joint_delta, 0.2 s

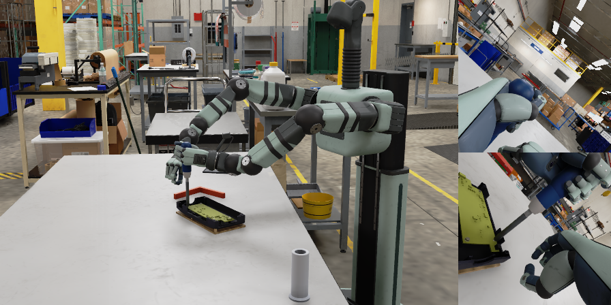R joints 108 19 27 66 -17 -13 -55, 685 -105 85, 23 23 -95, 67 67 32, 4, tips 14 27 90, 15 51 91, 6 36 63, -9 33 55. L joints 98 2 32 65 -42 40 28, 690 -78 222, 33 -93 13, -93 -35 -11, 0, tips 30 -54 86, 16 -29 64, 5 -27 62, -7 -24 57. Torso joints 643. Base. Camera 1300 1561 589, -43 -88 -22, -90 44 -1

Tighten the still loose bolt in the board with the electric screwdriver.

R498499500497500499500499t500500500i500499500m500500500r500501499 L488495498484500496502500t497491494i500493478m500490484r498486487 B500500500
